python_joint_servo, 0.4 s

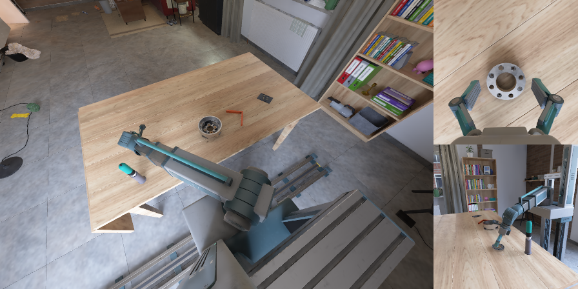R joints -32 80 78 69 -24 -71 70, 636 265 52, 35 -23 -91, -53 -85 2, 95. Torso joints 630. Base. Camera 14 136 844, 45 -26 -85, -50 -87 0
arm.servo_j([-0.560, 1.403, 0.078, 0.069, -0.413, -1.245, 1.216])
arm.gripper.move(0.095)
torso.move(0.630)
base.move(0.000, 0.000, 0.000)

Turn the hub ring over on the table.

arm.servo_j([-0.562, 1.375, 0.079, 0.070, -0.423, -1.216, 1.259])
